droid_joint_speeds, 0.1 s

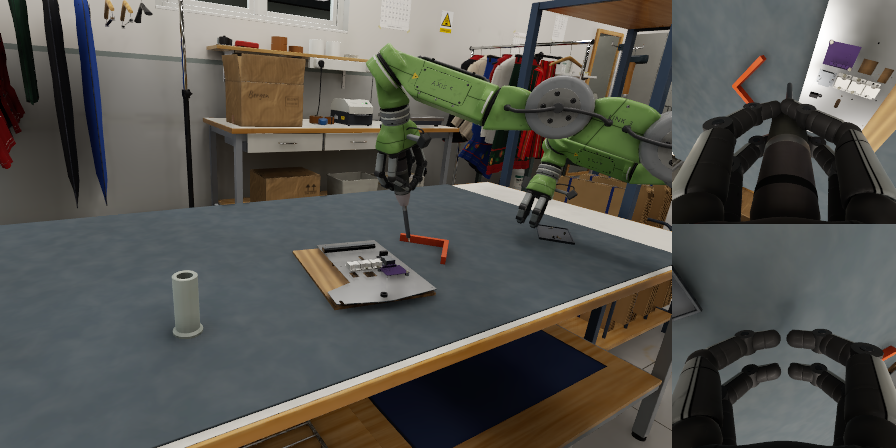R joints -3 7 50 43 64 -122 -66, 565 -78 51, -1 37 -93, -42 84 34, 5, tips 19 -10 130, 18 10 131, -18 11 130, -18 -11 131. L joints 29 26 67 14 76 -142 -56, 579 380 201, 9 -33 -94, -2 94 -33, 0, tips 22 4 141, 18 -9 143, -18 -9 143, -18 17 145. Torso joints 674. Base. Camera -129 990 404, 81 -50 -31, -51 -86 6

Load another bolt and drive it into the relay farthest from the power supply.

[0.03, -0.11, -0.12, 0.41, -0.14, -0.27, -1.52, 0.96, 0.000, 0.000, 0.000, 0.000, 0.000, 0.000, 0.000, 0.000, 0.000, 0.000, 0.000, 0.000, 0.07, 0.31, -0.46, 0.26, -0.51, 0.13, -0.32, 1.00, 0.000, 0.000, 0.000, 0.000, 0.000, 0.000, 0.000, 0.000, 0.000, 0.000, 0.000, 0.000, 0.000, 0.000, 0.000, 0.00]
